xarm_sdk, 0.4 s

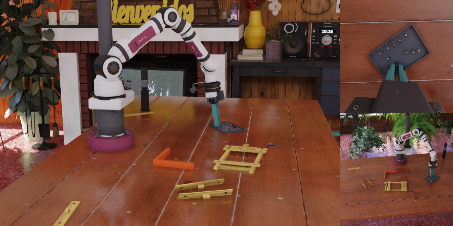R 354 313 16, 14 -1 -99, -12 -99 -1, 10. Camera 556 -1611 514, -20 95 -23, 98 20 -1
arm.set_servo_cartesian([354.4, 313.4, 16.1, -179.7, -8.1, -6.9])
arm.set_gripper_position(101)

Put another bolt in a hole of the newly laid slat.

arm.set_servo_cartesian([354.4, 313.2, 15.1, -179.7, -8.1, -6.9])
arm.set_gripper_position(58)
